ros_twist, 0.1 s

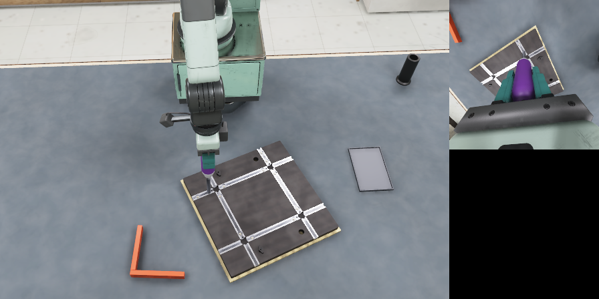R 388 -39 189, 0 0 -100, -100 -4 0, 34. Camera 1001 -31 1071, -58 3 -81, 5 100 0

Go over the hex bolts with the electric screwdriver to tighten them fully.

twist: {linear: {x: -0.004, y: 0.000, z: -0.013}, angular: {x: 0.00, y: 0.00, z: 0.00}}
gripper: {position: 0.025}
